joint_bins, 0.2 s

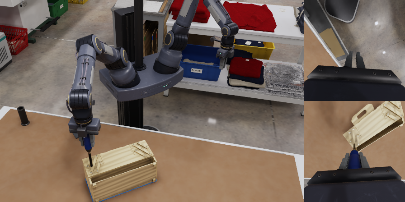R joints 34 40 5 49 -20 82 9, 508 -557 316, -1 1 -100, 62 79 0, 30. L joints -8 3 -23 116 -21 58 11, 345 330 313, 0 -1 -100, -26 97 -1, 11. Torso joints 593. Base. Camera 1339 -799 1186, -66 43 -62, 54 84 2

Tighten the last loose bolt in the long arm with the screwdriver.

127 139 128 110 128 135 125 1 128 128 128 128 128 128 128 26 128 128 128 128
